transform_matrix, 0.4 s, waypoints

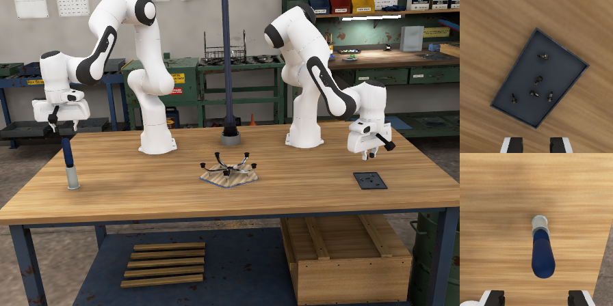R 473 -631 1013, -1 1 -100, 0 -100 -1, 56. L 514 529 864, 0 0 -100, 50 -87 0, 24. Camera 2078 5 1493, -93 -1 -36, 1 100 -4
right matrix: 1.000 0.001 -0.009 0.473 0.001 -1.000 0.006 -0.631 -0.009 -0.006 -1.000 1.013; gripper: 0.056
left matrix: 0.866 0.501 -0.003 0.514 0.501 -0.866 -0.003 0.529 -0.004 0.001 -1.000 0.864; gripper: 0.024

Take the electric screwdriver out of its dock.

right matrix: 1.000 0.000 -0.007 0.473 0.000 -1.000 0.001 -0.634 -0.007 -0.001 -1.000 1.005
